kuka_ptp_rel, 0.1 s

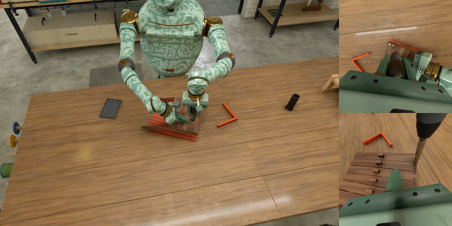R joints 86 -1 -80 44 -83 72 -90, 597 127 91, -13 76 -64, 98 17 1, 0. L joints 100 16 -65 55 125 -138 -94, 650 161 213, 0 0 -100, -4 -100 0, 34. Torso joints 228. Base. Camera 1370 120 1068, -64 -6 -77, -10 99 0

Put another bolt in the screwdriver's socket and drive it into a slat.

R: GRIP(3.3)
L: PTP_REL {A1 0.18, A2 0.10, A3 -0.04, A4 0.01, A5 0.29, A6 -0.20, A7 0.09}
L: GRIP(0.0)
